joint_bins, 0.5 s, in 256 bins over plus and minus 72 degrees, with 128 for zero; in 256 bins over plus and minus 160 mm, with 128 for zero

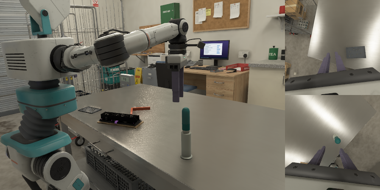R joints 74 111 -63 102 -81 100 68, 254 -589 247, 0 1 -100, -97 -26 -1, 62. L joints 92 67 -78 116 -105 100 48, 471 368 251, 30 23 -93, 8 -97 -21, 21. Torso joints 348. Base. Camera -490 -983 472, 77 59 -25, 59 -80 -6

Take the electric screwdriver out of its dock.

126 130 123 119 127 123 116 123 128 128 128 128 128 128 128 43 128 128 128 128
